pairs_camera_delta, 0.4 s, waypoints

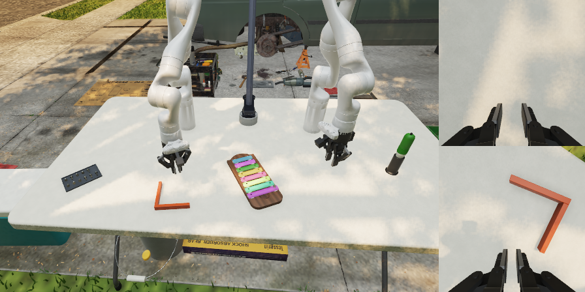R -167 85 1013, 2 77 63, -92 26 -30, 13. L 438 47 1005, 3 78 62, -33 -58 74, 30. Camera 790, -3 -78 -62

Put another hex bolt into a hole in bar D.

R: position x=-76 y=-4 z=+10 rotation rx=+2.2 ry=+22.8 rz=+18.6 | L: position x=+0 y=+0 z=+0
